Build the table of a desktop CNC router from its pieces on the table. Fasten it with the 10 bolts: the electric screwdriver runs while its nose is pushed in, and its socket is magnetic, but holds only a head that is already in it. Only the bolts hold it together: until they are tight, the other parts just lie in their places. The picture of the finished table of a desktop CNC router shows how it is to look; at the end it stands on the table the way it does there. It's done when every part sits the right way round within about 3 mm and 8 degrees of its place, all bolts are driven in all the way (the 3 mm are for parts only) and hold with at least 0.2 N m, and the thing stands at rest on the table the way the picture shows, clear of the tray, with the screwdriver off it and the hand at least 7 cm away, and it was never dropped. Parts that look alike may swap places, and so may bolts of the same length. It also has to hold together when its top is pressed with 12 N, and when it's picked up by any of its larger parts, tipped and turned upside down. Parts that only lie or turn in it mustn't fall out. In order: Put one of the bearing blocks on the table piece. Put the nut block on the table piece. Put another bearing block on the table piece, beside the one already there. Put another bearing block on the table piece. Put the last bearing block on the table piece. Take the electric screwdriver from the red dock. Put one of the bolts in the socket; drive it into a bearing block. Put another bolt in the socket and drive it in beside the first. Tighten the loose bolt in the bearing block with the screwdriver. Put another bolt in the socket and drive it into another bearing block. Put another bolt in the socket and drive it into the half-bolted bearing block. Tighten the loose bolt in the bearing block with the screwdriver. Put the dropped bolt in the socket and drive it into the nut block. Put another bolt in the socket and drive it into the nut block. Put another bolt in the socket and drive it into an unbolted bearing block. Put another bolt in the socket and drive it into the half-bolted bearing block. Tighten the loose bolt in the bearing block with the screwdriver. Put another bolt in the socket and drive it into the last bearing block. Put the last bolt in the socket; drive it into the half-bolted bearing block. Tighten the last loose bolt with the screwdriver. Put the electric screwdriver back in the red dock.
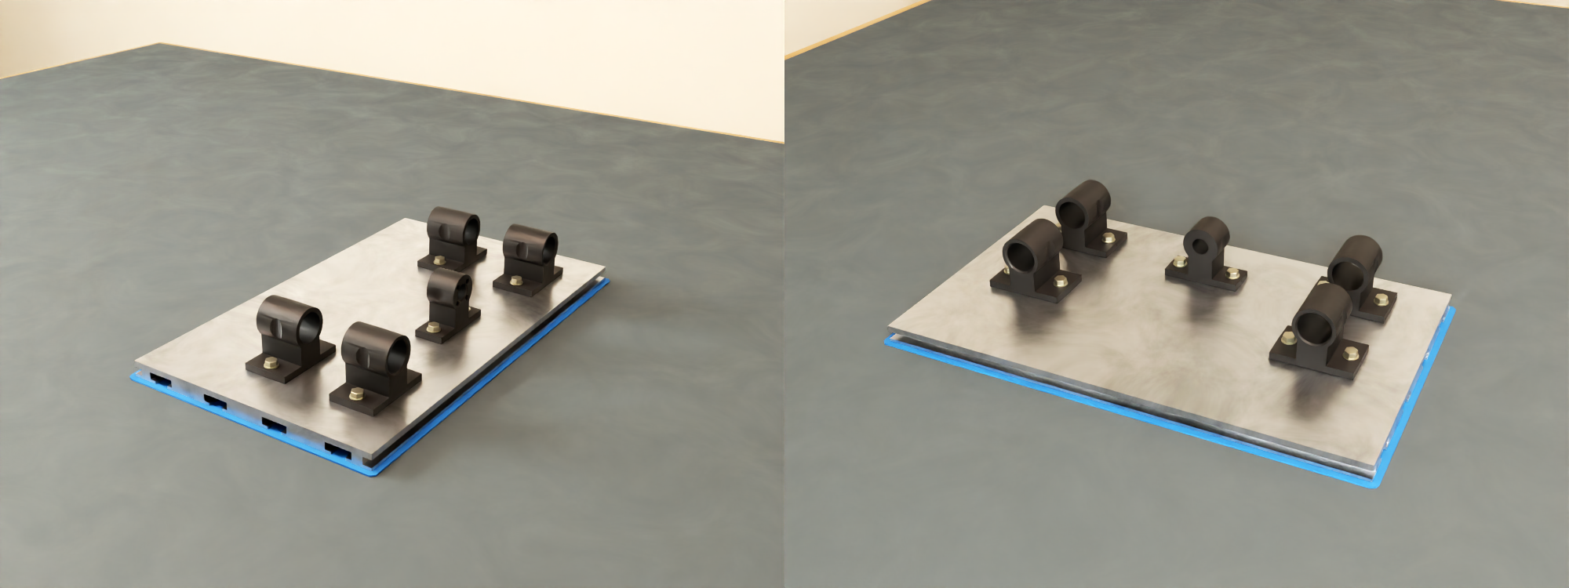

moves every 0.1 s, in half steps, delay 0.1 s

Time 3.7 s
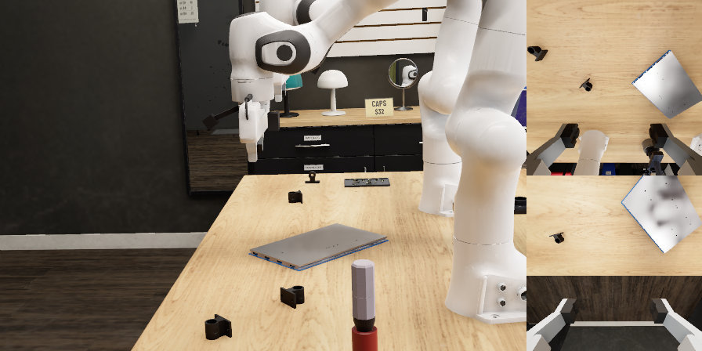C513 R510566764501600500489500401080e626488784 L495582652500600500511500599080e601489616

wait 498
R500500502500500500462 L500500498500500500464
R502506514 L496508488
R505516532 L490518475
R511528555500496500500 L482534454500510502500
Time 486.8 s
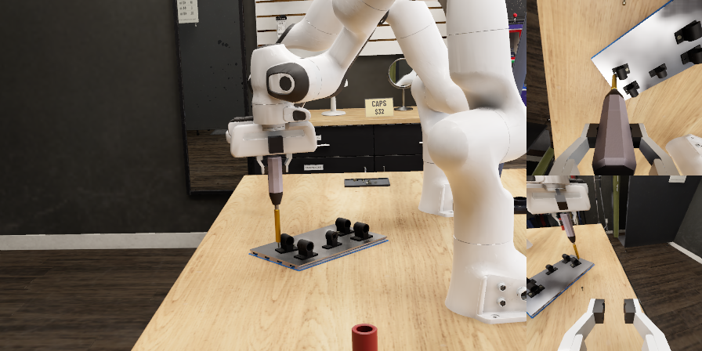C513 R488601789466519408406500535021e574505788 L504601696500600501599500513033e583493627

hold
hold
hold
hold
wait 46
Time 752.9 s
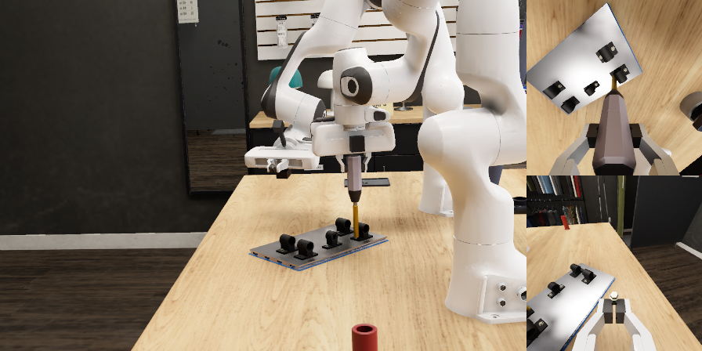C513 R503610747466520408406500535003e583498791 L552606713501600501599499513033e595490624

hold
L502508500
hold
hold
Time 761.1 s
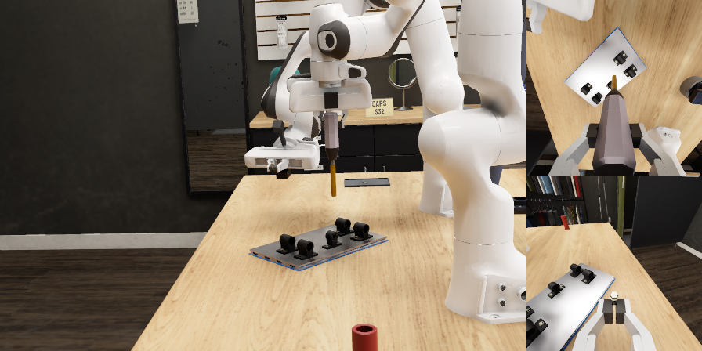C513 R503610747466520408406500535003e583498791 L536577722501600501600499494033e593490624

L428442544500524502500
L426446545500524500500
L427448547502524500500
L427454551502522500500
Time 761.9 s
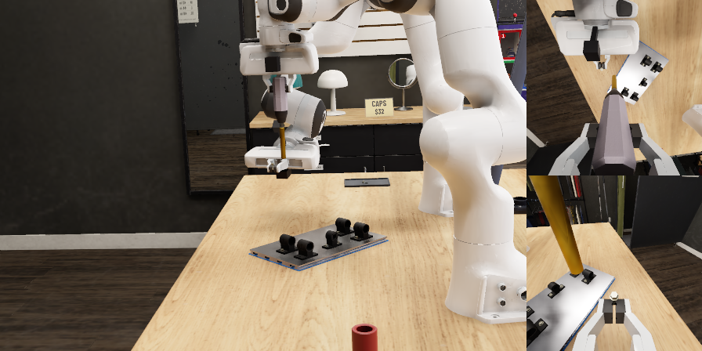C513 R503610747466520408406500535003e583498791 L507559743501600501592499461033e580503649

L478502528502504502500
L489502516
L495500507
hold
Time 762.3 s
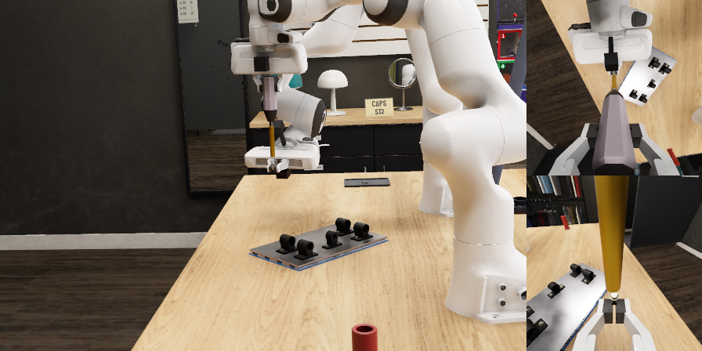C513 R503610747466520408406500535003e583498791 L503560748501600501591500458033e577507653

hold
hold
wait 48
L500502498
L499506494
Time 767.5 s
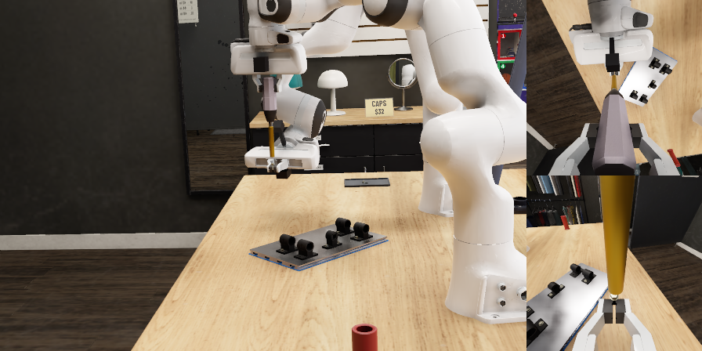C513 R503610747466520408406500535003e583498791 L503559748500600501591500458033e577507653

L499508494
L499508496
L502510498
L502508498
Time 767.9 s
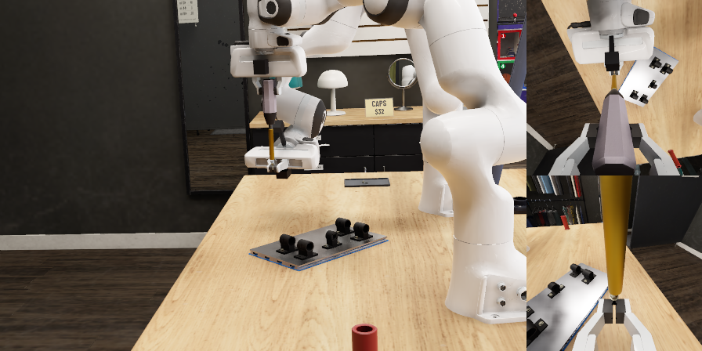C513 R503610747466520408406500535003e583498791 L503562747500600501591500458033e577506652

L500506500
L498504500
L500504500
L500502500
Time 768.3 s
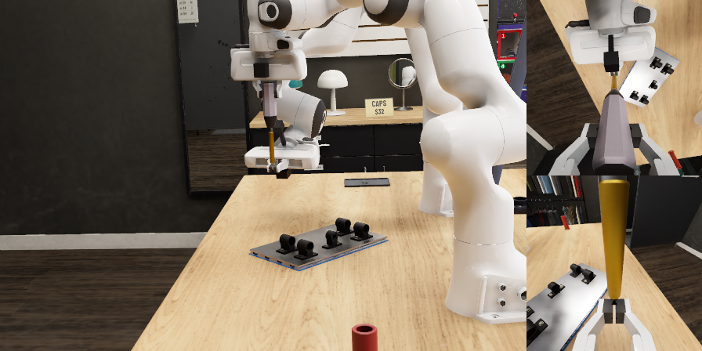C513 R503610747466520408406500535003e583499791 L503563747500600501591500458033e577506652

L500502500500490500500
L500502500500474498500
L498500500500462500500
L500500500500460500500
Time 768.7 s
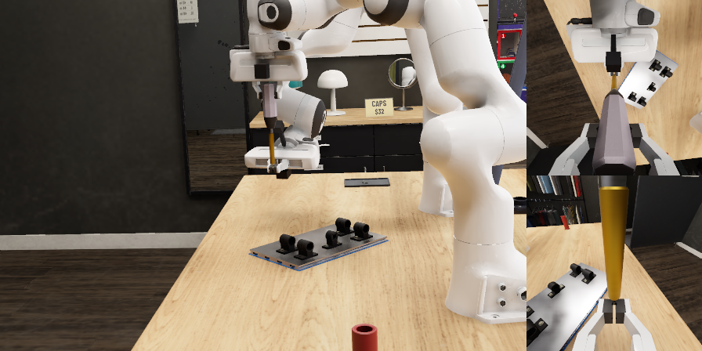C513 R503611747466520408406500535003e583499791 L503564747501600502596500470033e577506653

L500500500500462500500
L500500500500462500500
L500500502500462500500
L500500502500462500500
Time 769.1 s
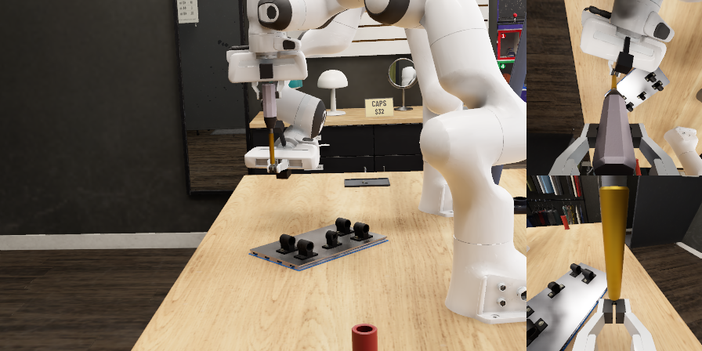C513 R503611747466520408406500535003e583499791 L503564747500600502600500500033e578506653

L500500500500462500500
L500500500500462500500
L500500500500462500500
L500500500500462500500
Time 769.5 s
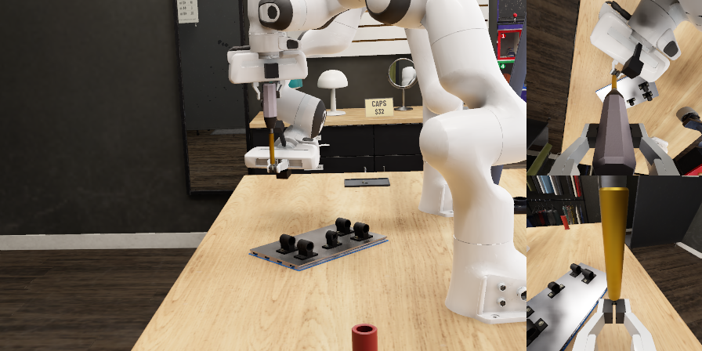C513 R503611747466520408406500535003e583499791 L503564747499600501596500528033e579506653

L498500500500462500500
L500498500500462500500
L500498500500462500500e509502507
L500498500500462500500
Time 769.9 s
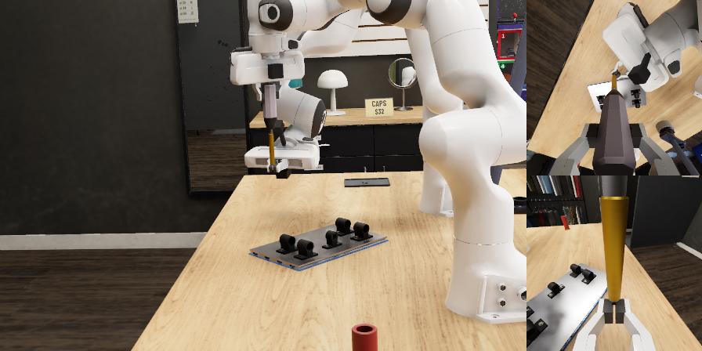C513 R503610747466520408406500535002e583499791 L503564747499600501584500555033e580507654

L500498500500472500500
hold
hold
hold
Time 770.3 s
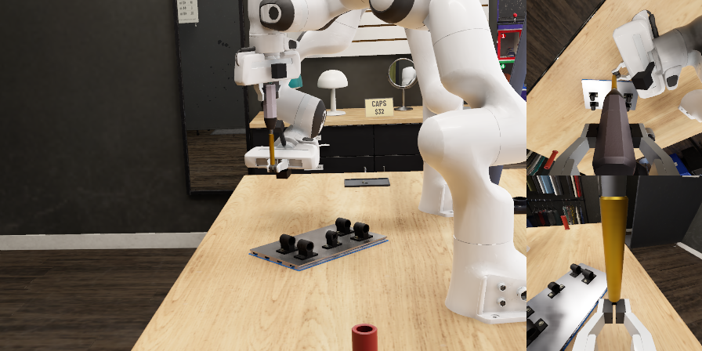C513 R503610747466520408406500535003e583499791 L503564747499600501574500568033e580507655

hold
hold
hold
L500498500500498500500
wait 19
R500500500500500500519
hold
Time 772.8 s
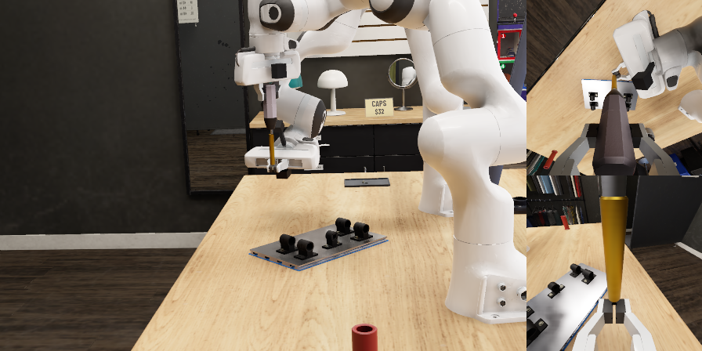C513 R503610747466520408406500535003e583498791 L503564747499600501573500568033e580507655

hold
hold
hold
R504498512 L496498490
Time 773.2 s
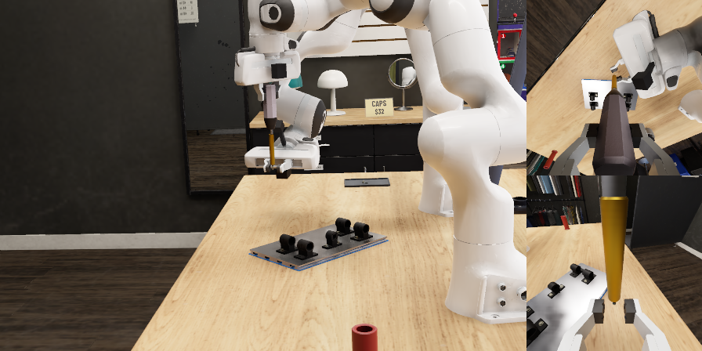C513 R503610747466520408406500535022e583499791 L503564747499600501573500568033e580507655

R511494529500500500490 L492498475
R516492556 L493502448500506500500
R521492580502498500500 L504508424500514500500
R524496597506494497500 L517518410500520500500
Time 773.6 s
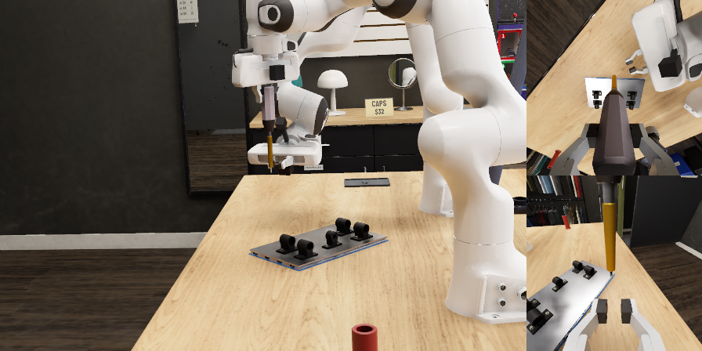C513 R505609755466520408406500535012e586497793 L501565740499600501575500566033e581504651

R524502607512486496500 L533524407500526500500
R524510609519478495500 L543528408500530498500
R524514609527472493500 L548530411500530498500
R522514610531468493500 L546532411500530498500
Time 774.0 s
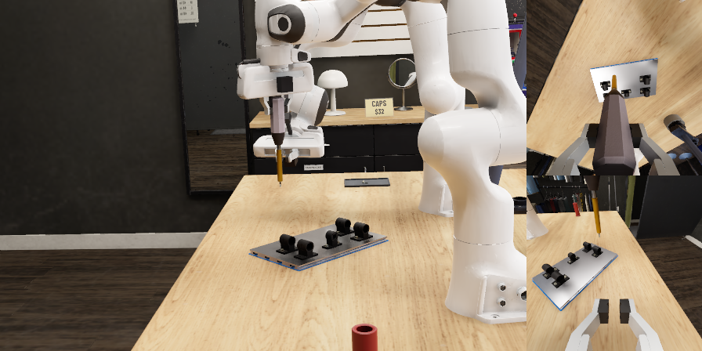C513 R512610780480533408402500521012e589497800 L510572718499600502588500547033e588492629

R522516610534468494500 L546536413500530498500
R522516610534468496500 L547540415500530500500
R522516610534466498500 L547544419498530500500
R528518609535466500500 L544552426498528498500
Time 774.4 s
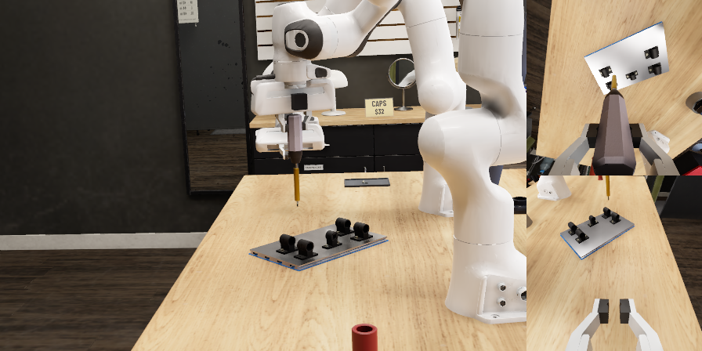C513 R517614803502555416400500498012e587498804 L519581700499600502597500525033e592489612

R536518607535468502500 L538564435500524498500
R544516604534468507500 L525570453500516498500
R549516601534466509500 L510568476
R557516596534466509500 L501556492
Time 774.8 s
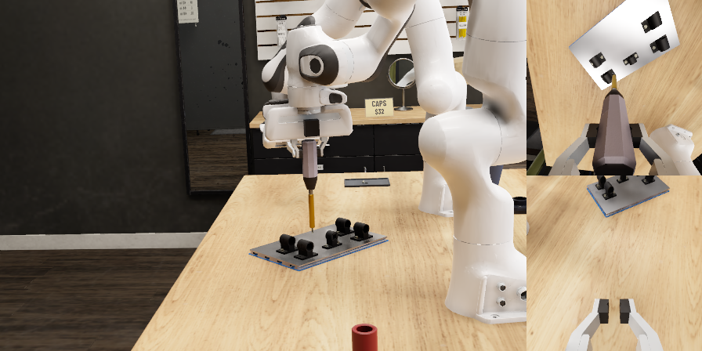C513 R526617825517573434403499474012e589498806 L525595690500600502599499513033e593489609

R564516591534468509500 L498540498
R571518585533468513500 L498520500
R576518579531466515500
R581516574531466515500 L500500500
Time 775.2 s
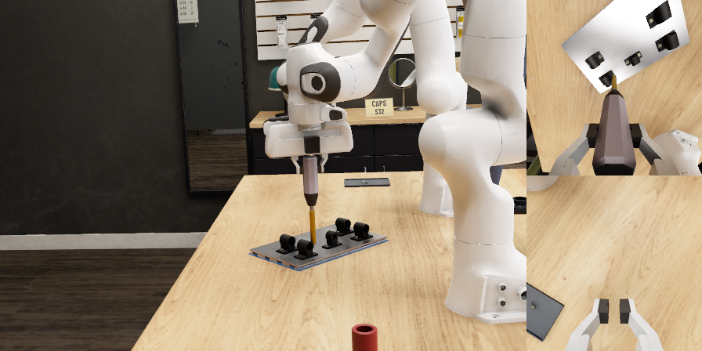C513 R541621843522587457412499452012e596495805 L525601689501600502599499513033e592489613

R584516567531468517500
R588518562530468519500
R589520560528468522500
R587524558526468522500
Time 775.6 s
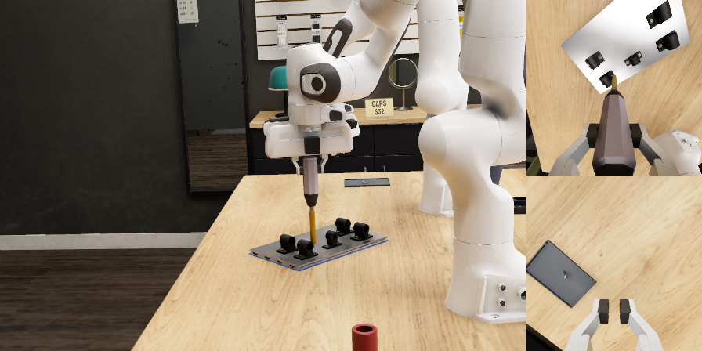C513 R559625857517597480426499433012e607492804 L525601689501600502599499513033e592489613

R585532559524468524500
R578546554520470523500
R569564547517476519500
R550574534512484512500
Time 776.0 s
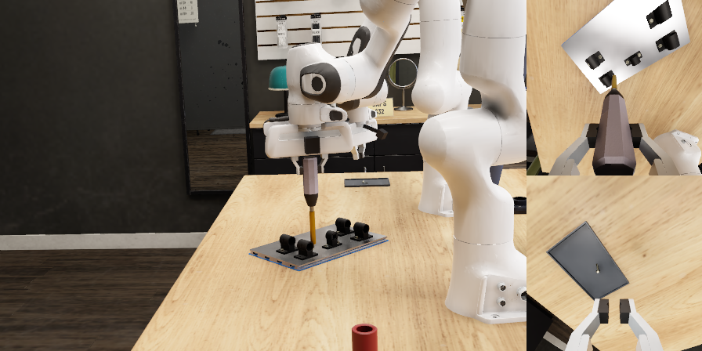C513 R575634868503600496442498419012e607493808 L525601689500600502599499513033e592489613

R530576519507492505500
R512564508504498501500
R502548502
R498528500
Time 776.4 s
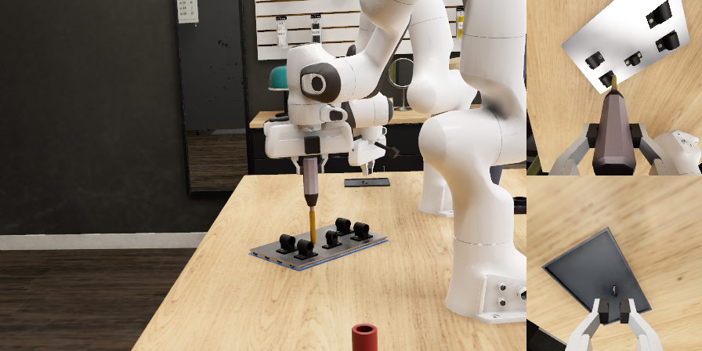C513 R579647871500600499445499417012e597499819 L525601689500600502599499513033e592489613

hold
hold
R500500500
hold
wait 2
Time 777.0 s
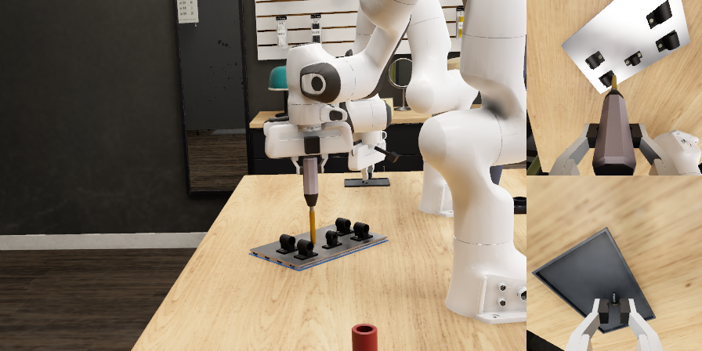C513 R579648870500600499445500417012e596501821 L525601689500600502599499513033e592489613

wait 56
R500504500500496500500 L496500499
R500510500500492500500 L491502495
R500512500 L493504495
R500510502500498500500 L497502496
R500510502 L500502498
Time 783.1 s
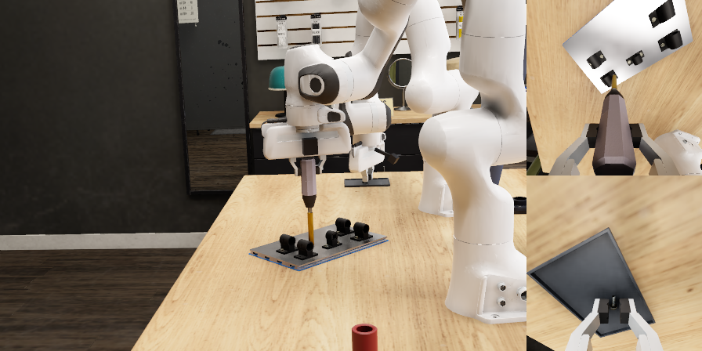C513 R579650870500600499448500415012e595502822 L523602689501600502599499513033e591489613

R500508500 L500502500
R500506500
L500500500
R500504500
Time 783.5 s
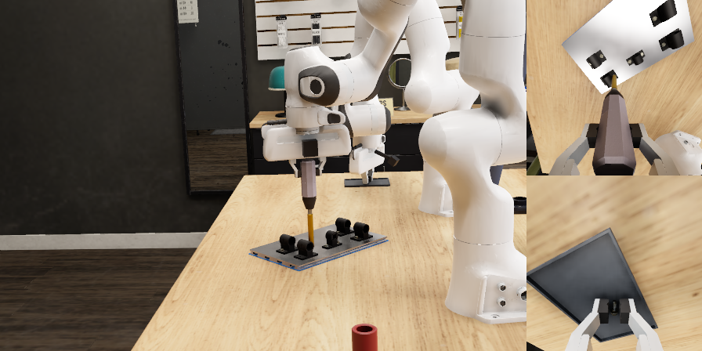C513 R579652871500600499448500415012e595503824 L523603689501600502599499513033e591489614

hold
L498500500
hold
L500502500
